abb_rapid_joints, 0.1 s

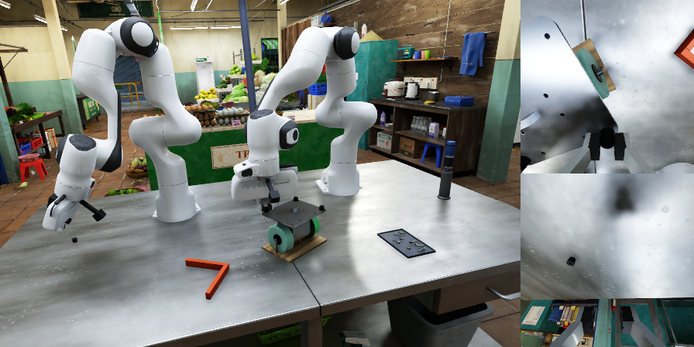R joints -9 0 -53 159 -78 20 -64, 254 -690 113, -16 -40 -90, 97 -24 -7, 27. L joints 48 20 4 123 -2 37 54, 412 -87 138, 1 0 -100, 0 -100 0, 14. Camera 1300 -319 541, -92 23 -31, 25 97 -5
T_ROB_R: MoveAbsJ [-8.7,0.4,-52.6,158.6,-77.7,19.7,-64.2], vmax, fine, tool0;
T_ROB_R: g_MoveTo 27.3;
T_ROB_L: MoveAbsJ [48.1,19.9,3.7,123.3,-2.5,36.9,54.0], vmax, fine, tool0;
T_ROB_L: g_MoveTo 14.1;

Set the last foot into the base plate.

T_ROB_R: MoveAbsJ [-11.4,3.2,-54.9,158.6,-104.1,19.2,-41.1], vmax, fine, tool0;
T_ROB_L: MoveAbsJ [48.1,19.9,3.7,123.2,-2.4,36.9,54.0], vmax, fine, tool0;
T_ROB_L: g_MoveTo 0.0;
